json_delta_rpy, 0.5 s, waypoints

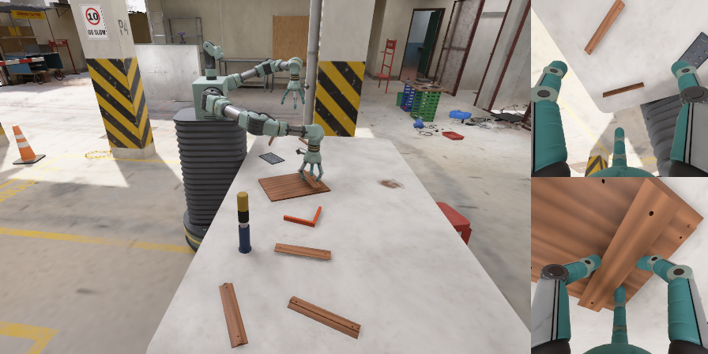R 565 -473 36, -2 0 -100, 96 29 -2, 54, tips 0 -37 147, 29 18 147, -29 17 146. L 533 98 279, 0 0 -100, 0 -100 0, 142, tips 0 82 147, 71 -41 147, -71 -41 147. Base. Camera 299 -1728 702, 2 88 -47, 100 -3 0

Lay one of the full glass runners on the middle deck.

{"right": {"position": {"x": 0.8, "y": -0.2, "z": -8.1}, "rotation": {"roll": -0.2, "pitch": -0.1, "yaw": 0.1}, "grip": 0.27, "thumb": {"thumb_x": 0.0, "thumb_y": 8.6, "thumb_z": -1.8}, "index": {"index_x": -1.1, "index_y": -5.9, "index_z": -0.7}, "middle": {"middle_x": 1.2, "middle_y": -5.7, "middle_z": -0.2}}, "left": {"position": {"x": -0.1, "y": 0.2, "z": 0.1}}, "base": {"forward": 0.0, "left": 0.2, "turn_left": 0.0}}
